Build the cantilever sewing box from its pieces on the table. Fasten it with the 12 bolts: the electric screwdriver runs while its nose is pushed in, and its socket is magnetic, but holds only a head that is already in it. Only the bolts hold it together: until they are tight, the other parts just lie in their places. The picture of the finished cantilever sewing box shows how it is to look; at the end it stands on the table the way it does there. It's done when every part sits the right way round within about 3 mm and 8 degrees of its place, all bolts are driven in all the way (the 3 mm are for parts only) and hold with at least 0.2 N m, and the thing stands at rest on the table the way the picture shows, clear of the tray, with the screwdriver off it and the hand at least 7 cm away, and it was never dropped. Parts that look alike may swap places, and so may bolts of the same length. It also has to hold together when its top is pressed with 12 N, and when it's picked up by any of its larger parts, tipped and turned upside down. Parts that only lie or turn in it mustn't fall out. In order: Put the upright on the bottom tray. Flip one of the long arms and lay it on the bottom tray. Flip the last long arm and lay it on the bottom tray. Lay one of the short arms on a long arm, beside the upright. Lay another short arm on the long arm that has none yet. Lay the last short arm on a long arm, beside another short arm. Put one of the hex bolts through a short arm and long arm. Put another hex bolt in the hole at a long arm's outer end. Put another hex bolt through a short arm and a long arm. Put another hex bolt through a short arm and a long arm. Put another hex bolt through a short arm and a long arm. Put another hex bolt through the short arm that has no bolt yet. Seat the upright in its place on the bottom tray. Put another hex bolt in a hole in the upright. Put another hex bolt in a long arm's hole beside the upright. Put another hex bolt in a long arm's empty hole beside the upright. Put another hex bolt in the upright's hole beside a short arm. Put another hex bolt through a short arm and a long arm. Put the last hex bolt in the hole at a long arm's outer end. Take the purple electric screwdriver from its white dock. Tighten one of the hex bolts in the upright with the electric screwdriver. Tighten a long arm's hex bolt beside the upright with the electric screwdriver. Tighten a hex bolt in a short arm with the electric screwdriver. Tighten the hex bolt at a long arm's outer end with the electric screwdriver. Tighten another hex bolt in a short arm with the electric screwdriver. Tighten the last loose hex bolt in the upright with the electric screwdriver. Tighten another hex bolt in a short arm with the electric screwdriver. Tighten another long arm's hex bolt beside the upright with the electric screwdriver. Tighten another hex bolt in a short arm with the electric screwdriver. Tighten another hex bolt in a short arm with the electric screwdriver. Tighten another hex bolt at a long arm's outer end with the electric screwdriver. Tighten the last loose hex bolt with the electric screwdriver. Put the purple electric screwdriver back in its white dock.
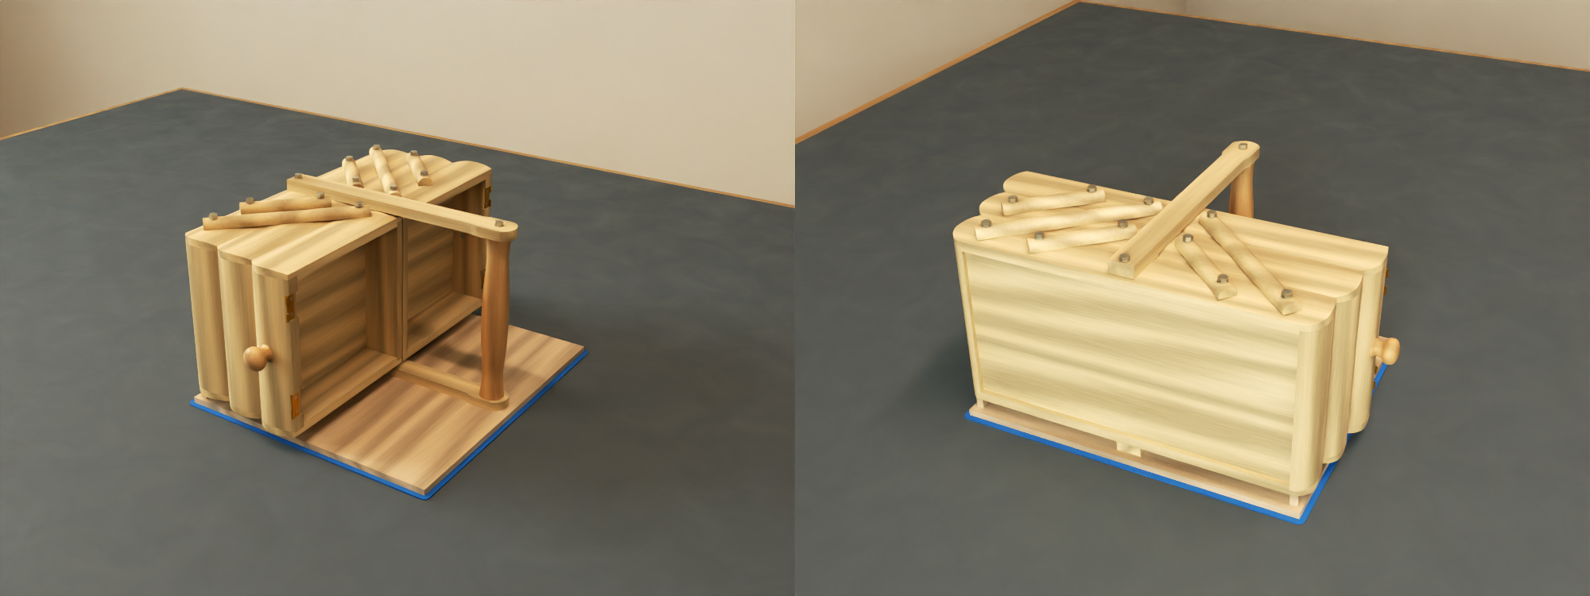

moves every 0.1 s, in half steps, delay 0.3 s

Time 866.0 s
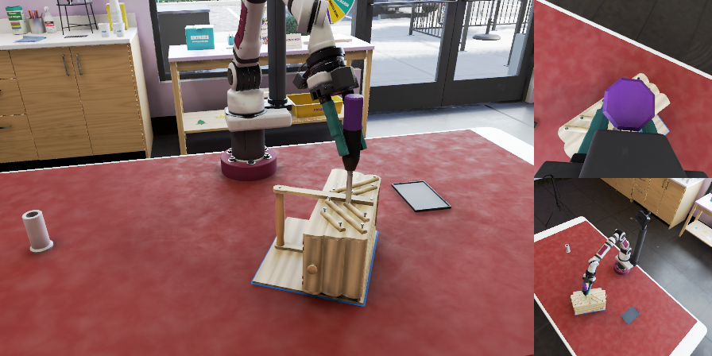C527 R535579429526586456414500449031

hold
hold
R500508500
hold
hold
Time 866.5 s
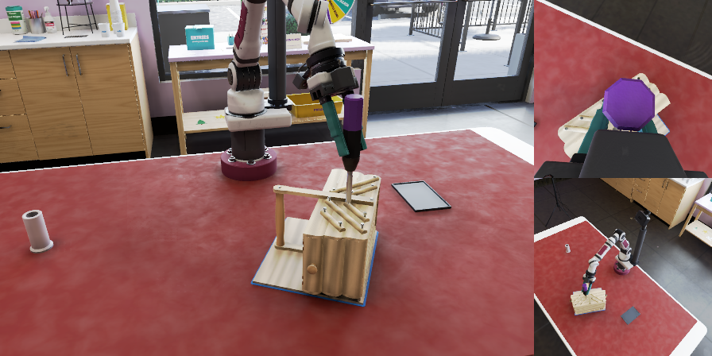C527 R535579429526586456414500449031

R500508500
hold
hold
R500508500
hold
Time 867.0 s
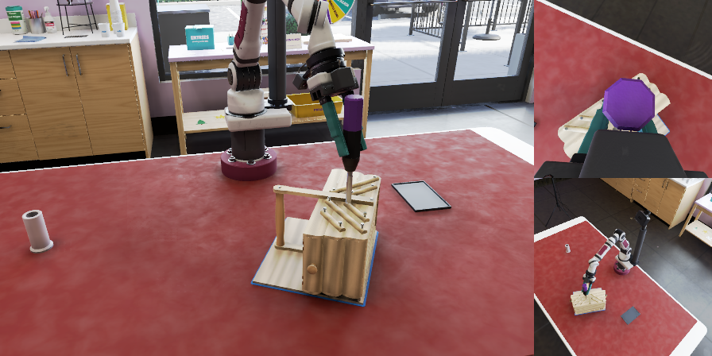C527 R535579429526586456414500449031

hold
R500508500
hold
hold
R500508500
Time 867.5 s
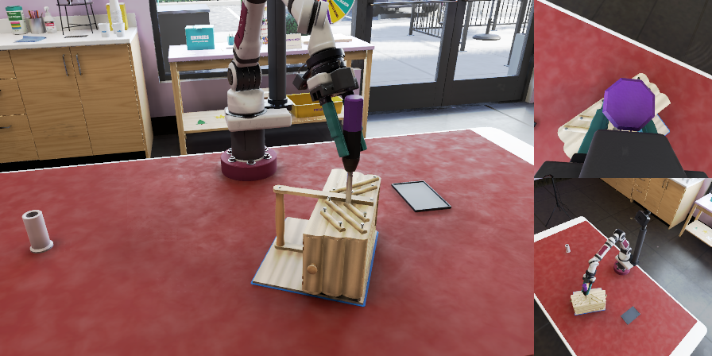C527 R535579429526586456414500449031

hold
hold
hold
R500508500
hold
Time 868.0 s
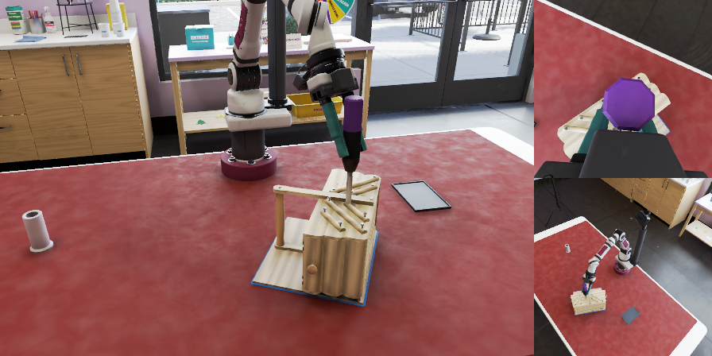C527 R535579429526586456414500449031

hold
hold
hold
hold
hold
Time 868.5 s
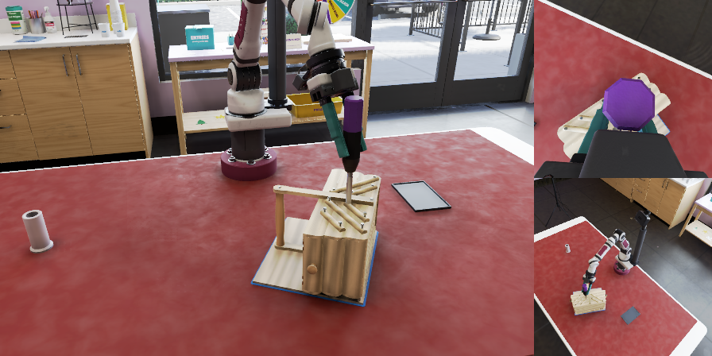C527 R535579429526586456414500449031

hold
R500504500
R500492500
R498480502
R486472507
R474466509
R466478511
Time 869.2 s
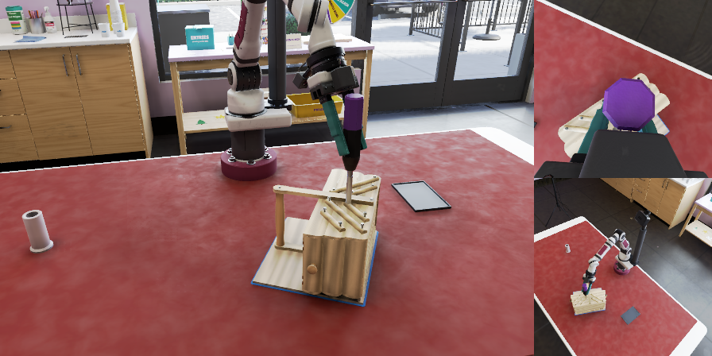C527 R535578429526586456414500449031

R466492511500500502500
R474502509
R484506507
R492506504
R496504502
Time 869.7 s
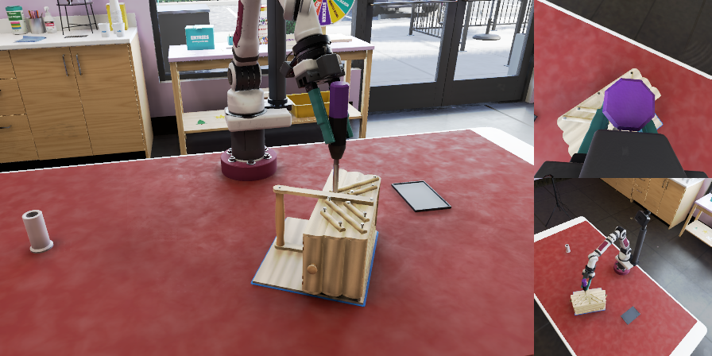C527 R529574431525586456414500449031

hold
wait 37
R500500498
R500502496500502500500
R500504498
R500502500
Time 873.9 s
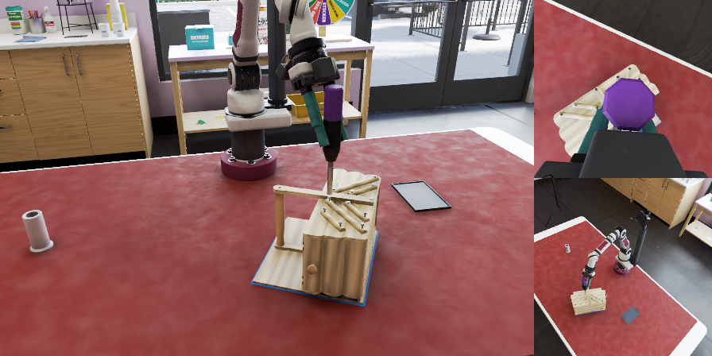C527 R527575432525587457414499449031

R500502500
R500502500
R500502502
R500502502
hold
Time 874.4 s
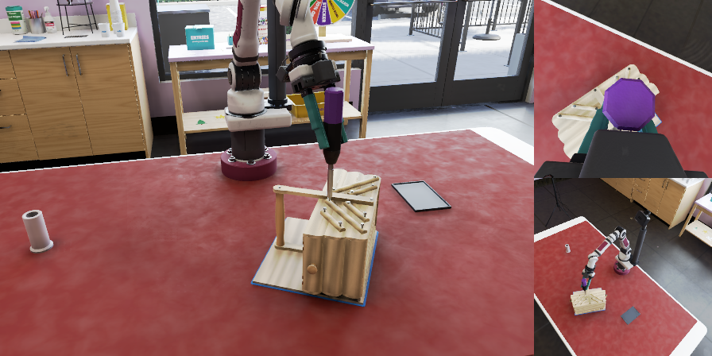C527 R527576432525587456413499450031

R500500500
R500502500
R500504500
R500506500
R500506500
R500506500
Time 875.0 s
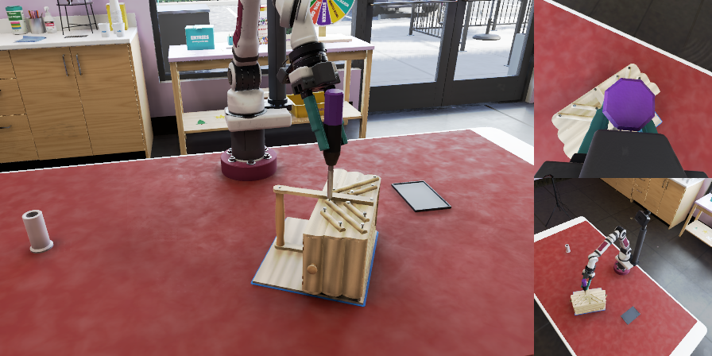C527 R527577432525587456414499450031

R500506500
hold
R500506500
R500508500
hold
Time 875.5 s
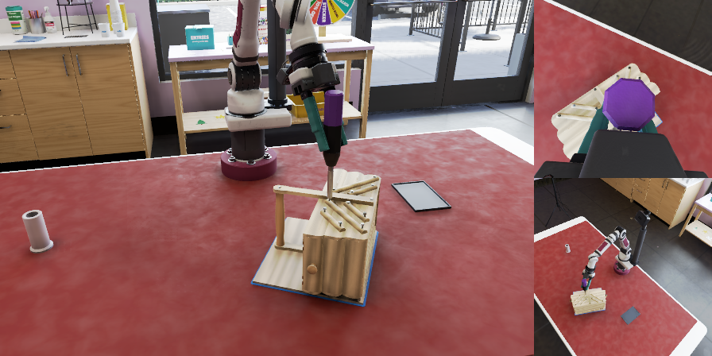C527 R527577432525586456414499450031

hold
R500508500
hold
hold
R500508500
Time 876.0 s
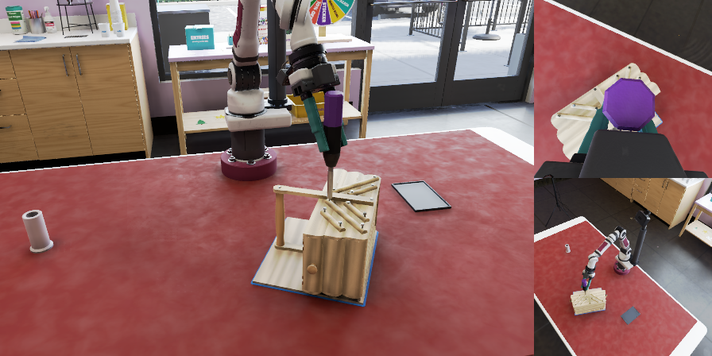C527 R527578432525586456414499450031

hold
R500508500
R500508500
hold
R500508500
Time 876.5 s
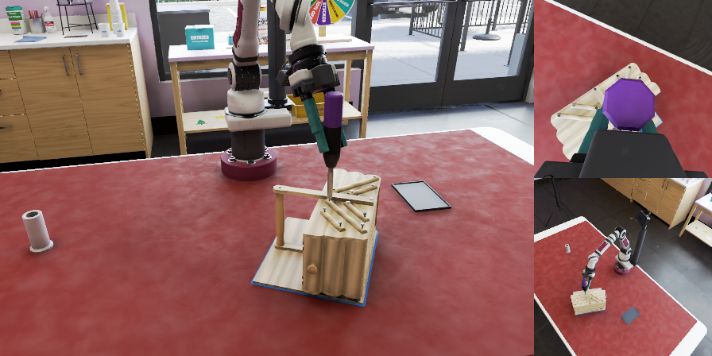C527 R527578432525586456414499450031

hold
R500508500
hold
R500508500
hold
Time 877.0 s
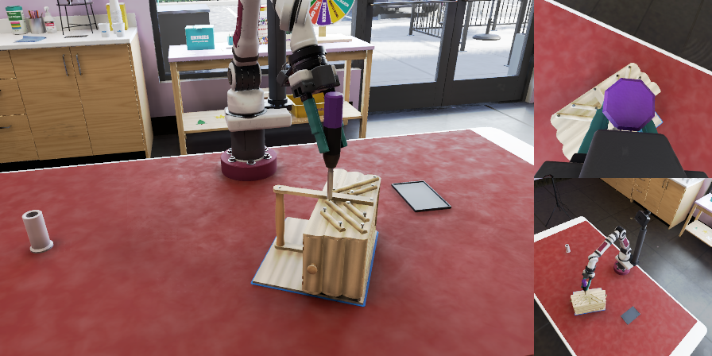C527 R527578432525586456414499450031

hold
R500508500
hold
hold
R500508500
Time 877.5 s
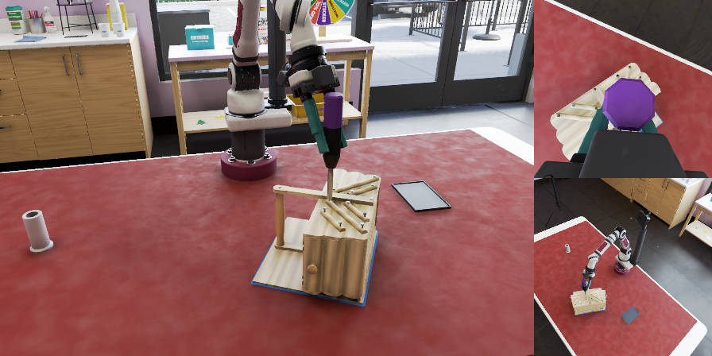C527 R527578432525586456414499450031

hold
hold
R500508500
hold
hold
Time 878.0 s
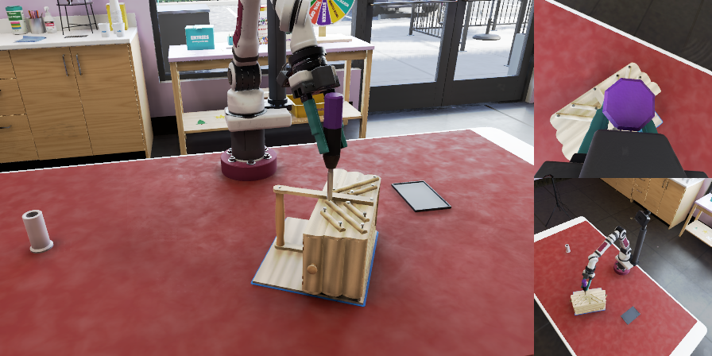C527 R527579432525586456414499450031

R500508500
hold
hold
R500508500
hold
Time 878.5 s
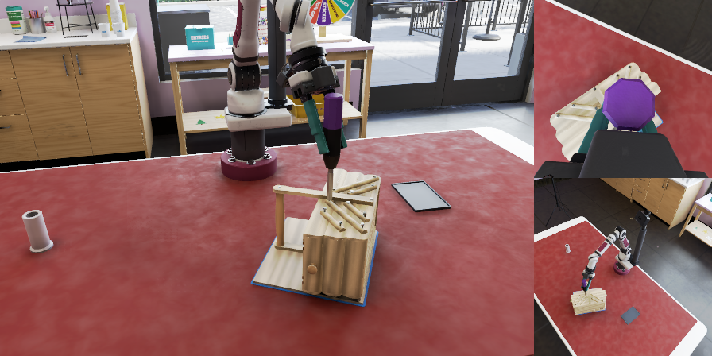C527 R527579432525586456414499450031

hold
R500508500
hold
hold
R500508500
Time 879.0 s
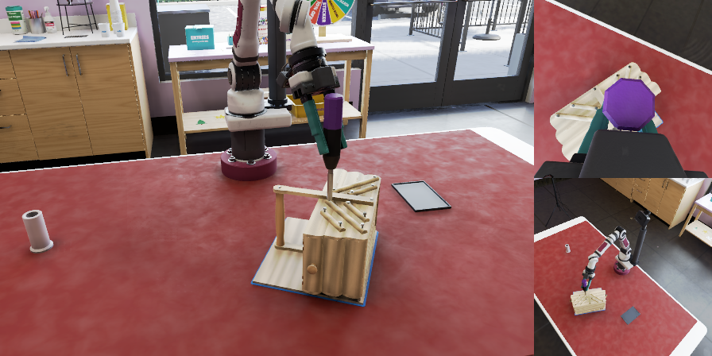C527 R527579432525586456414499450031

hold
hold
R500508500
hold
hold
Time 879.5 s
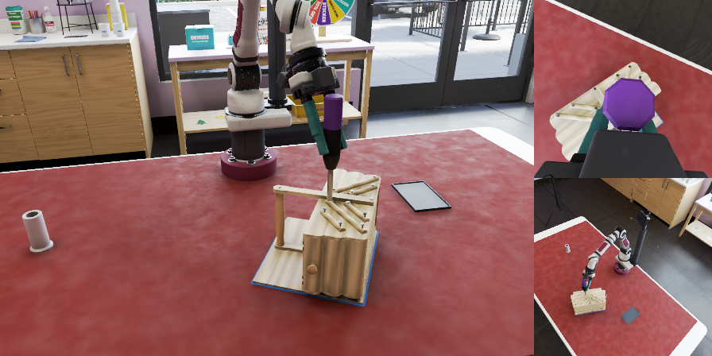C527 R527579432525586456414499450031

R500508500
hold
hold
hold
hold
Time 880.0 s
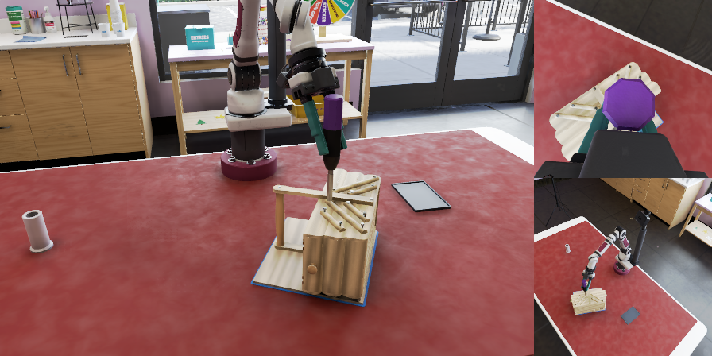C527 R527579432525586456414499450031

hold
R500508500
hold
hold
hold
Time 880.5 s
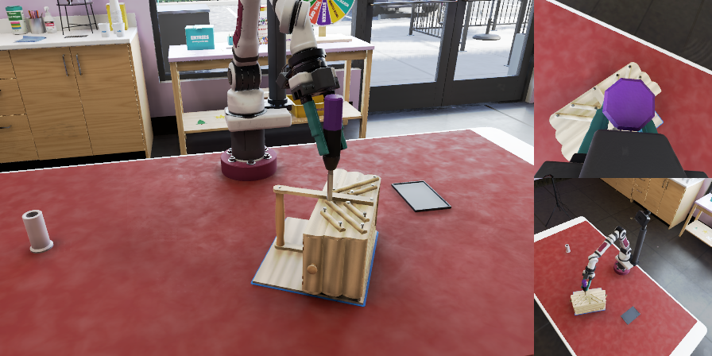C527 R527579432525586456414499450031

hold
hold
hold
hold
hold
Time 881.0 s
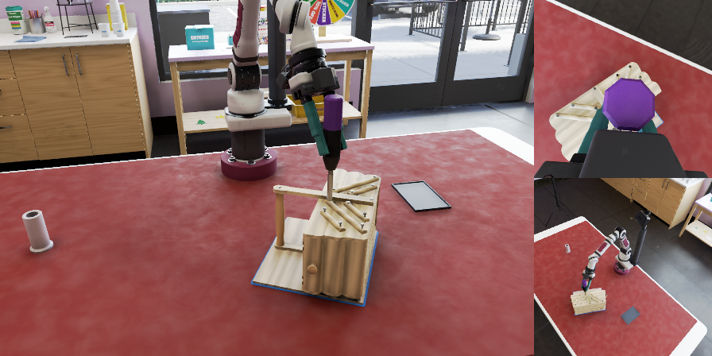C527 R527579432525586456414499450031

hold
hold
hold
hold
hold
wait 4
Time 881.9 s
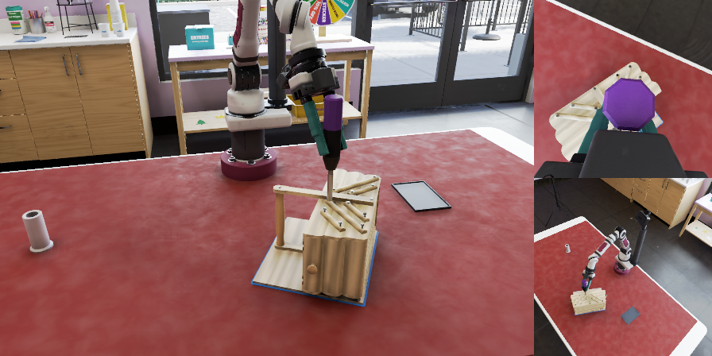C527 R527579432525586456414499450031

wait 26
R500504500
R500492500
R498476498
R493470484
R487466467
R484480457
R486492459
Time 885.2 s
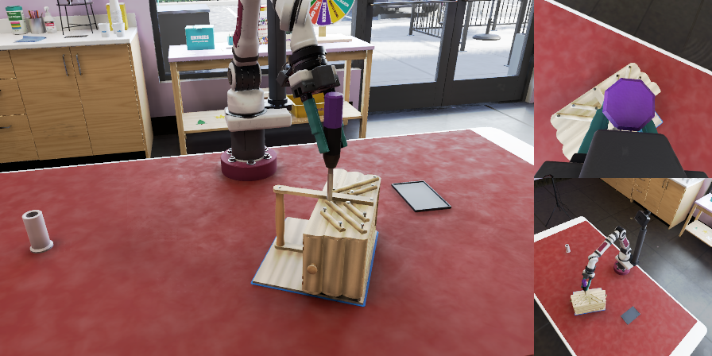C527 R527578432525587457414499450031

R491502470
R493506482
R496506492
R498506496
hold
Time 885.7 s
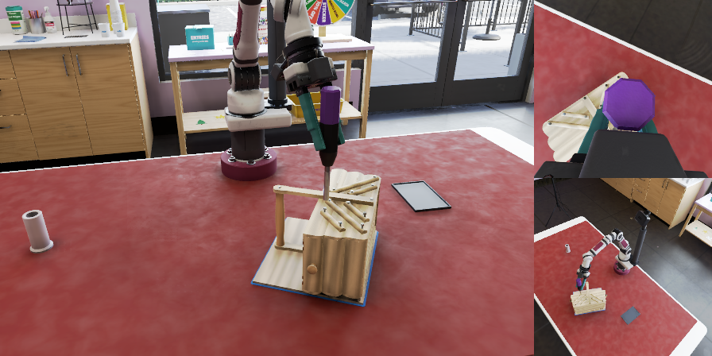C527 R524574423525587457414500450031

hold
hold
hold
hold
hold
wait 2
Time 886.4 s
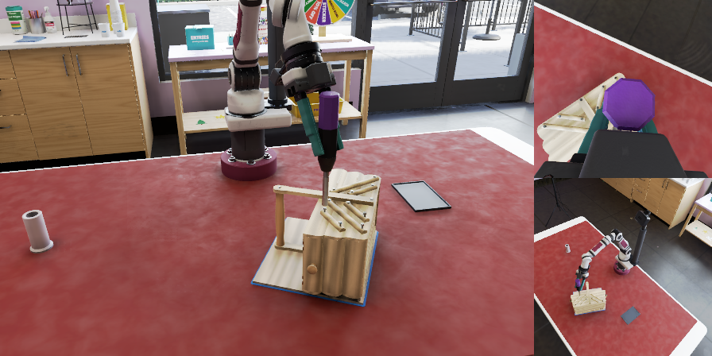C527 R523575422525587456414499450031

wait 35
R500500500
R500502500500502500500
R500504500
R500504500
R500502500
R500502500
hold
R500502502
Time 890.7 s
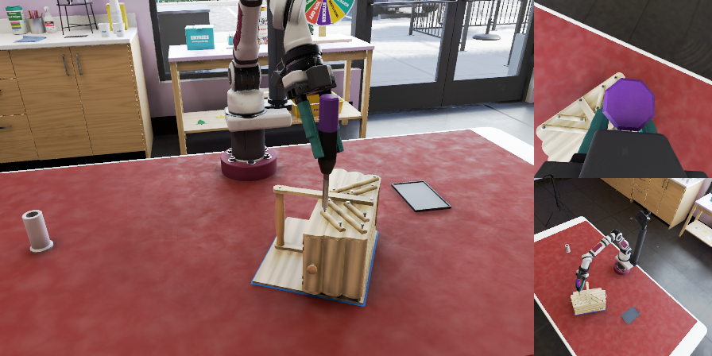C527 R523576422524587456413499451031

hold
R500504502
R500506502
R500508502
R500508500
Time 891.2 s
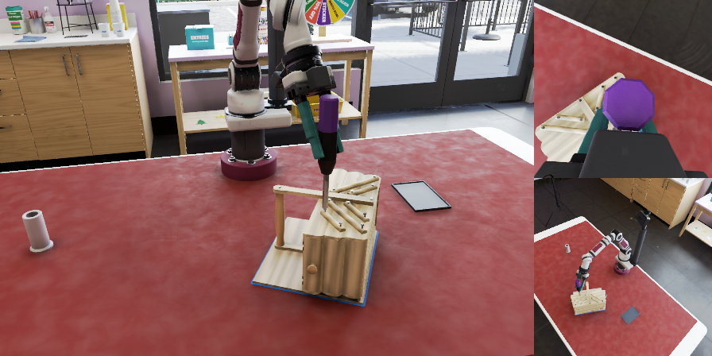C527 R523576422524586456413499451031

R500508500
R500508502
R500508502
R500506500
hold
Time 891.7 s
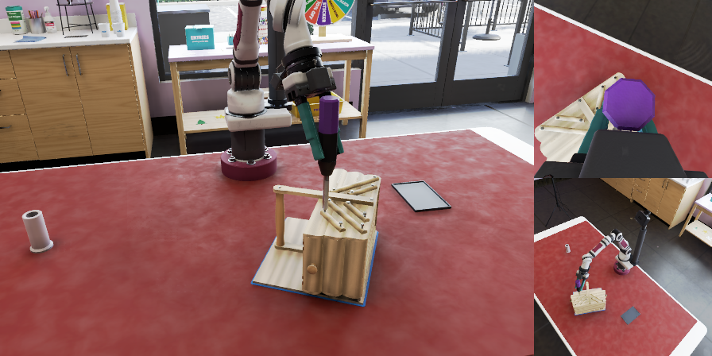C527 R523577422524586456413499451031

R500508500
hold
hold
R500506500
R500508500
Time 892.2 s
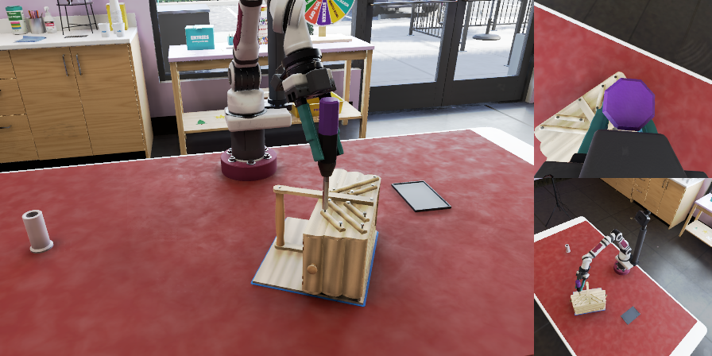C527 R523578422524586456413499451031

hold
R500508500
hold
R500508500
hold
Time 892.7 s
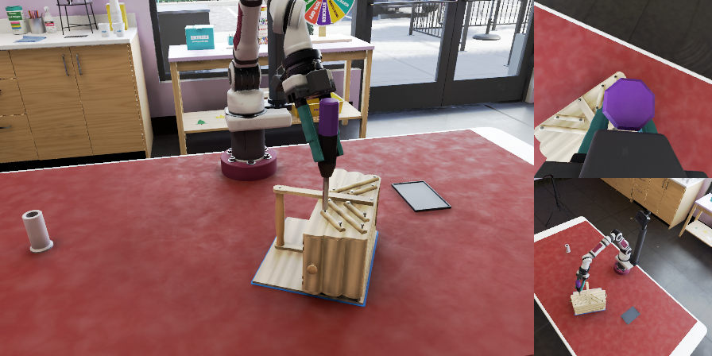C527 R523578422524586456413499451031

R500508500
hold
R500508500
hold
hold
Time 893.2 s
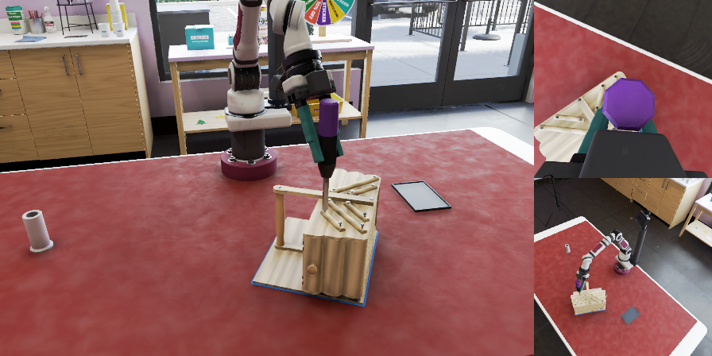C527 R523578422524586456413499451031

hold
R500508500
hold
hold
hold
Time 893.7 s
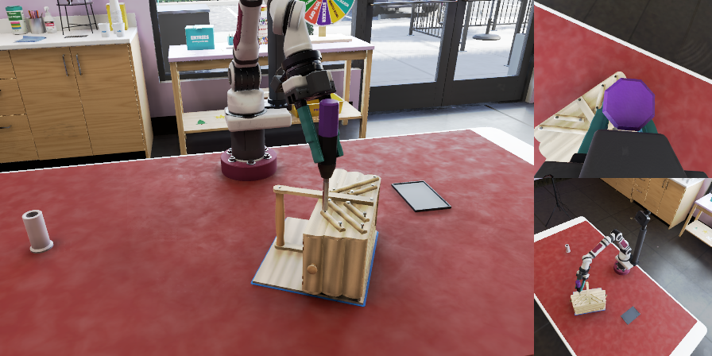C527 R523578422524586456413499451031

R500508500
hold
hold
hold
hold
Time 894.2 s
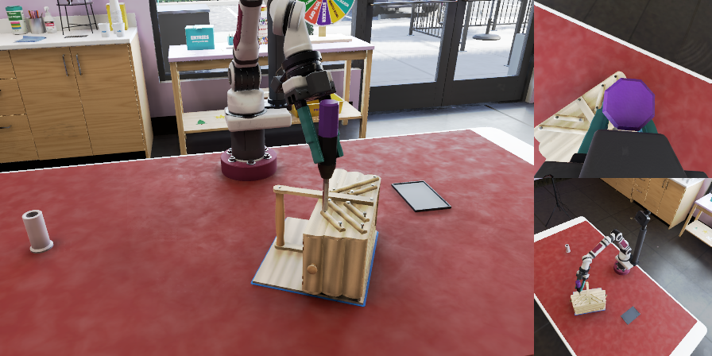C527 R523579422524586456413499451031

R500508500
hold
hold
hold
hold
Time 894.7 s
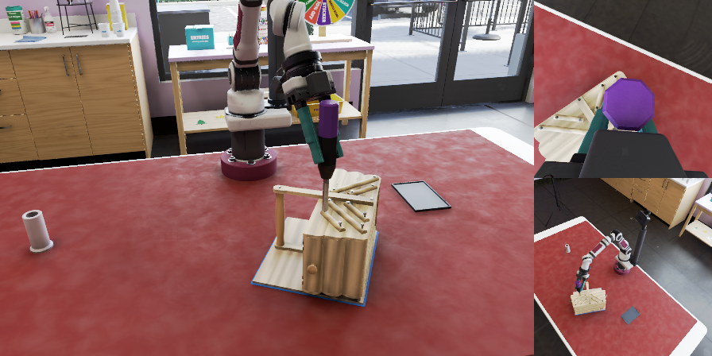C527 R523579422524586456413499451031

R500508500
hold
hold
hold
hold
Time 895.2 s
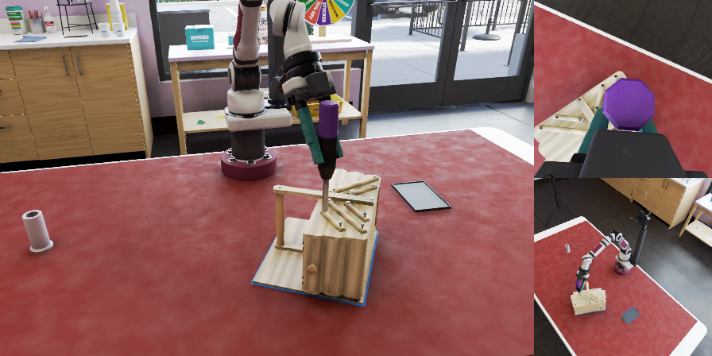C527 R523579422524586456413499451031

R500508500
hold
hold
hold
R500508500
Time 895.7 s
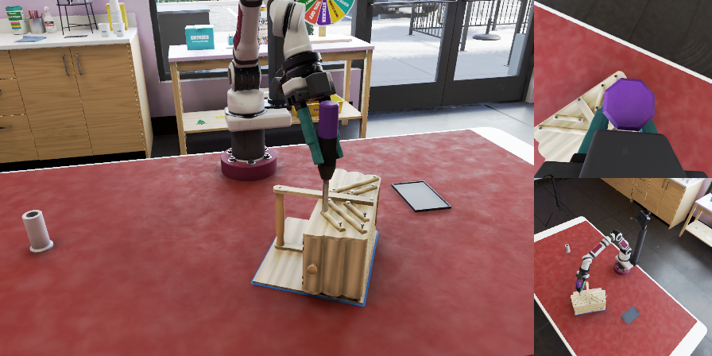C527 R523579422524586456413499451031

hold
hold
hold
hold
hold
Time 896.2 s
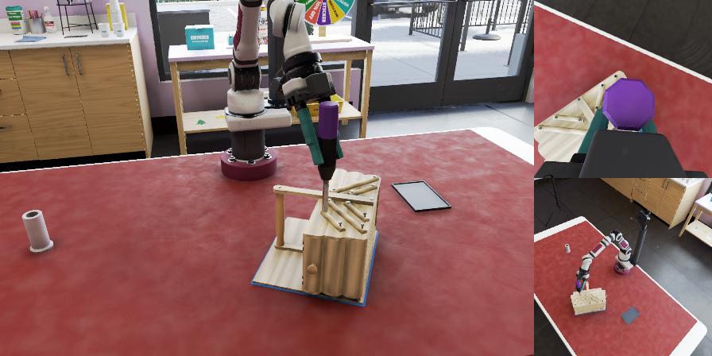C527 R523579422524586456413499451031

hold
hold
hold
hold
hold
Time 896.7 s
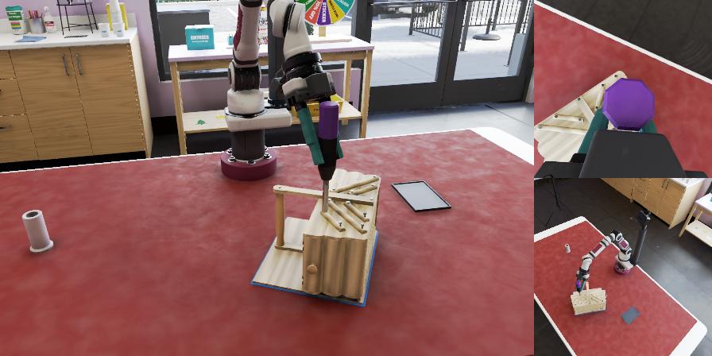C527 R523579422525586456414499450031

hold
hold
hold
hold
R500498500
R500484502
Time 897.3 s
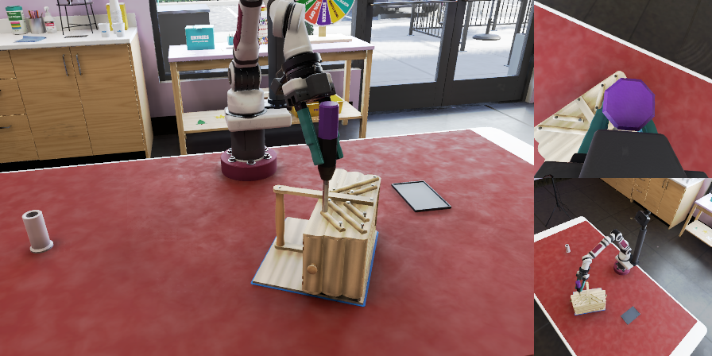C527 R523579422524586456413499451031

R512474497
R528462493
R547470486
R563484479498500498500
R563496479
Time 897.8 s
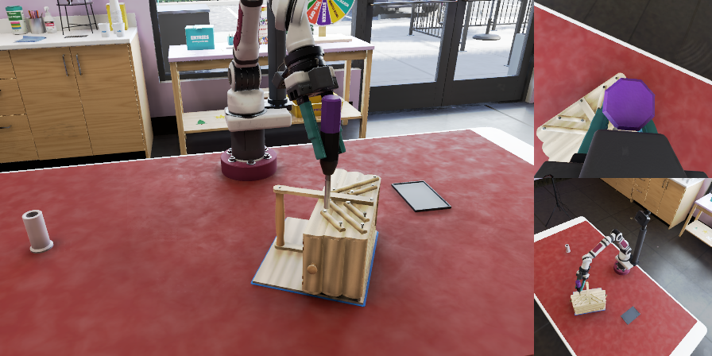C527 R525576421524587457413499451031

R551498482
R536502488
R522506493
R510508496
R502506498
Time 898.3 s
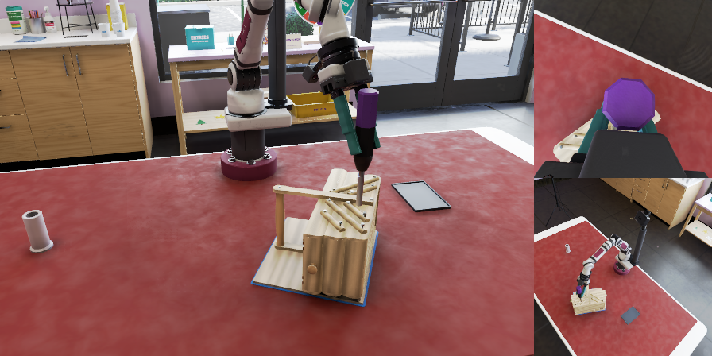C527 R539573417524587456413500451031

hold
hold
hold
hold
hold
hold
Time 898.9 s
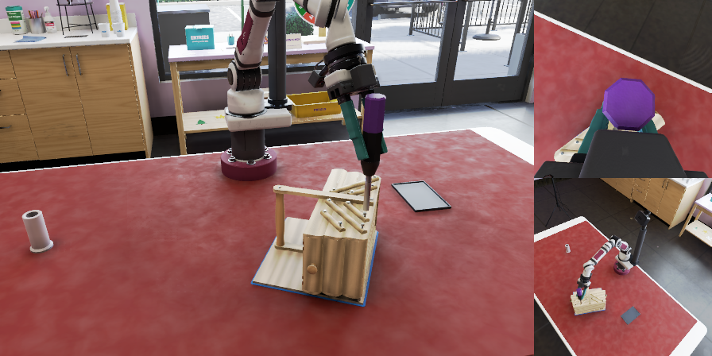C527 R541575416525586456413500451031

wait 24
R500500500
R500502498502502502500
R500504496502504502500
hold
R500502500
R500502502
R500502502
R500502502
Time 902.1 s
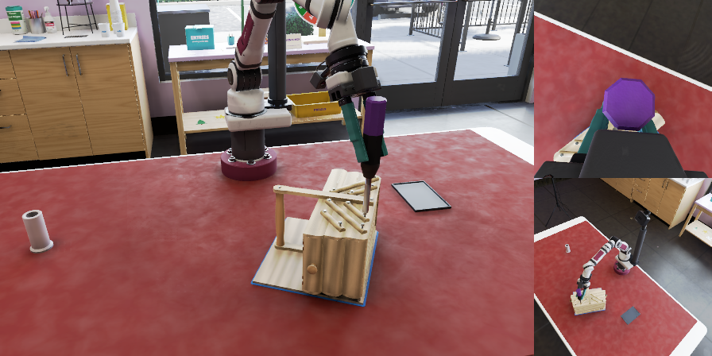C527 R541576416523587456412499452031

R500504502
R502504502
R502506502
hold
R500508502
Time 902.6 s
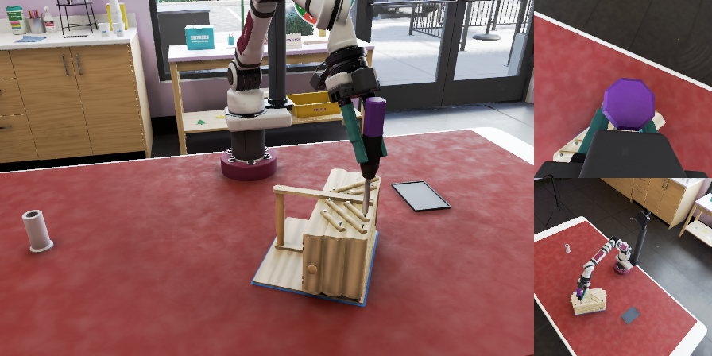C527 R541577416523587456412499452031

hold
R500508502
R502508502
R502508500
R502508500
